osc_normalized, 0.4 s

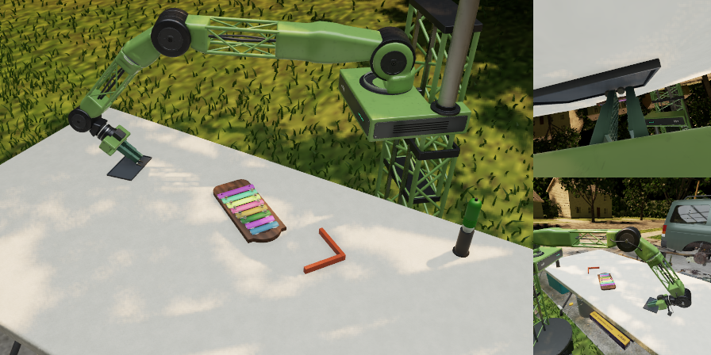R 894 -107 12, -72 38 -58, -46 -89 0, 14. Base. Camera 732 1566 1123, -14 -80 -59, -99 17 1

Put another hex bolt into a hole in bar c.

[0.000, 0.000, 0.000, 0.000, 0.000, 0.000, 1.00, 0.000, 0.000, 0.000]
